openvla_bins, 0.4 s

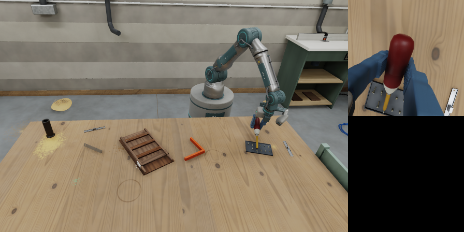R 528 70 1414, -9 68 73, 98 19 -6, 32. Base. Camera 1654, 3 -82 -56

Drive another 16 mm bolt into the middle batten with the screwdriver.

129 128 125 123 160 104 64 128 128 128
